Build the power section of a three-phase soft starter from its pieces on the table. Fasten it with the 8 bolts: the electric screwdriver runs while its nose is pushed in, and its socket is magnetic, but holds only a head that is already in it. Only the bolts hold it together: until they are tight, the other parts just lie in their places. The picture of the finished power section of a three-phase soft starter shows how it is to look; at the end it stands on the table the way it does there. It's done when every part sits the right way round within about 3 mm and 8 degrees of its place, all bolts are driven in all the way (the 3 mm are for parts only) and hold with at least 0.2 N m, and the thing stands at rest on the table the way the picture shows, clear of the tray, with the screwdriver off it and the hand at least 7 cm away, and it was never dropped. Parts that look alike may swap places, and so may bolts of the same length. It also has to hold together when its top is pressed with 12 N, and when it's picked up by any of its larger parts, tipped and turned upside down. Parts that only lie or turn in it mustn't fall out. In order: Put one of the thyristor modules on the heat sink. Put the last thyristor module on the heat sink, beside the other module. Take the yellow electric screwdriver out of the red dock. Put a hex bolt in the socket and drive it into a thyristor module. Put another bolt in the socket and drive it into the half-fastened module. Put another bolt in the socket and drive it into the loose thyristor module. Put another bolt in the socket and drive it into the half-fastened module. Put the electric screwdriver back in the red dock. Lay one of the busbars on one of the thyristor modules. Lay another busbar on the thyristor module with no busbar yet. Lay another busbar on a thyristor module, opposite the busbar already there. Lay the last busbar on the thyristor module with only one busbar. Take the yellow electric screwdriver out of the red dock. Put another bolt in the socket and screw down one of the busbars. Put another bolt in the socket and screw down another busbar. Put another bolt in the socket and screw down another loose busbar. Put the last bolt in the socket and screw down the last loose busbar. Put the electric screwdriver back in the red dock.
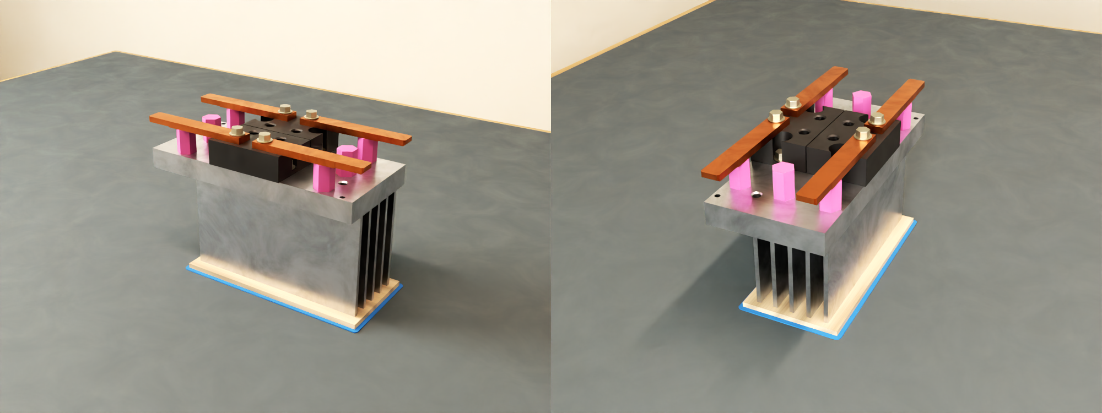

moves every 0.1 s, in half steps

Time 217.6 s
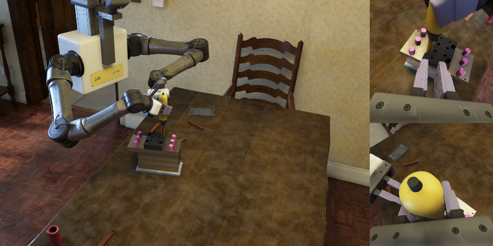C530 R489687603568544558565499424035e383707577 L481700618516546413402494479015e523664719

R500488500 L523500509489496514500
R500472500 L542502516481492524505
R499456502 L557500522473490530500
R493434500 L574504533467486536500
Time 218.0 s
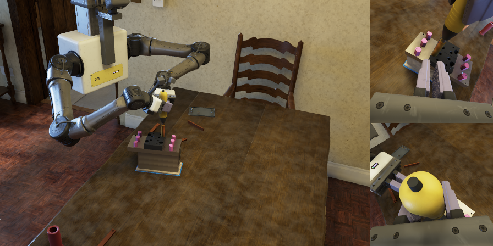C530 R489682603568545558565498424035e385704577 L489701621514538408406477476009e527674730

R487430502 L584510543466484538500
R469428505 L581516551472486532500
R455430508 L571516552477488523500
R448434506e479474488 L561516546482488515500
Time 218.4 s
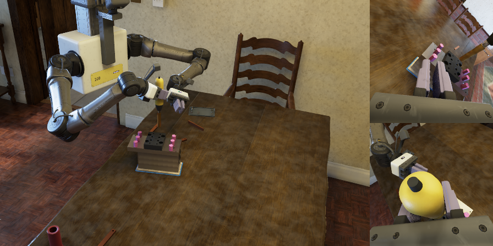C530 R483668604568545558565498424035e384697574 L506704631517522404416451474010e527689750

R449440504 L553516544487490511500
R460452504 L558518551488490509500
R473466502 L566524565487488511500
R486484503 L568530578488488509500
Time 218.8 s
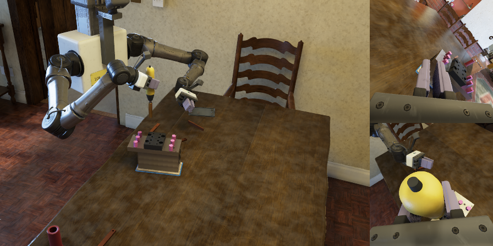C530 R475658605568545558565498424035e380693572 L518708643523514404423443473010e524697766

R495494501 L564530583490490505500
L560530587495492501500
L556530590497492501500
L551532594501494498500
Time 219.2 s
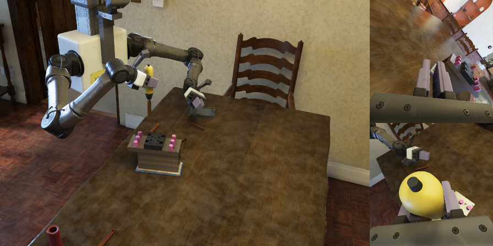C530 R474657606568545558565498424035e380692572 L529714658528511405425440471010e518700785

L544532594505496496500
L537530597510498495500
L532528598513500494500
L526528600519504492500
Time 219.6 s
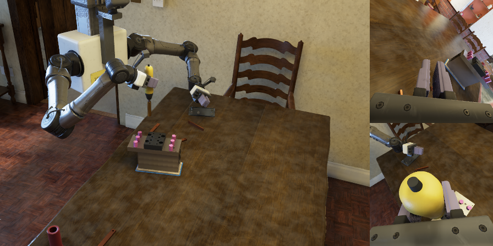C530 R474657606568545558565498424035e380692572 L538720681531515406424444466010e510695802

L520528598523508493500
L513524587523510493500
L506520571522510495500
L502516548519508495500
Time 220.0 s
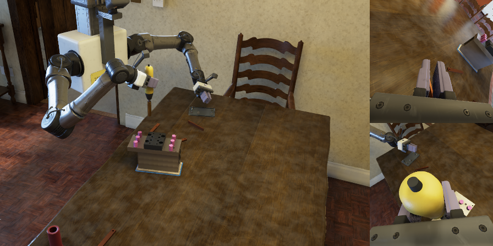C530 R474657606568545558565498424035e380692572 L541725697526527407420453463010e504684814

L501508529514506497500
L500506519510506499500
L499506518510504499500
L499506521510504499500
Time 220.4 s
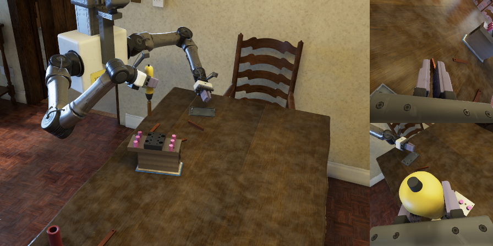C530 R474657606568545558565498424035e380692572 L541727704522536409417458463010e503679816

L500504519510504499500
L500506519510504499500
L498508522513504498500
L493514538528512496500
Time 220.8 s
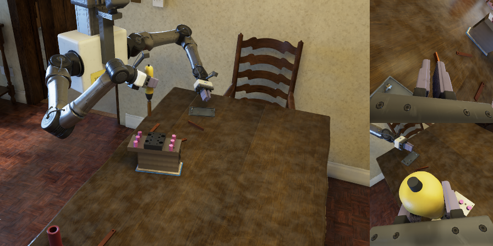C530 R474657606568545558565498424035e380692572 L541728708520542411416461463010e501676818

L492520556543520495500e480484521
L491528565557526495500
L485532563563532496500
L483530551569536495500
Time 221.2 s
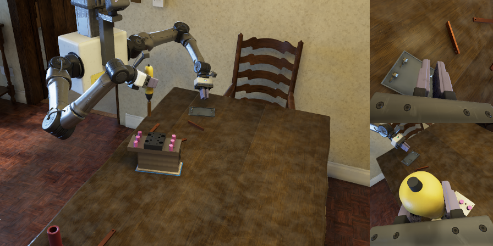C530 R474657606568545558565498424035e381693572 L538733719508571430408478467010e498673820

L482534538571536494500e528512473
L482536522570538493500e544518454
Re497496501 L481536508565538493500e554522441
L480538495558536493500
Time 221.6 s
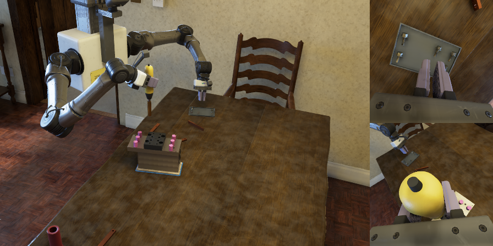C530 R474657605569545558565498424035e379692572 L534741723499594467401493484010e505676813

L481530493555534491500
L488516488543528491500
L491518492525518497500
L493510496514510499500
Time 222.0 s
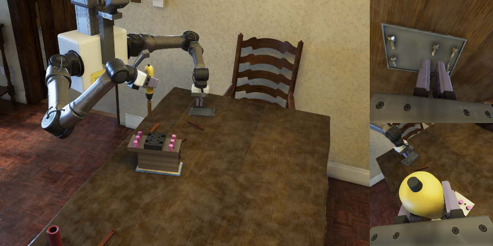C530 R474657605568545558565498424035e380692572 L531747721500600497400500503010e513681802

hold
hold
hold
L500500500
hold
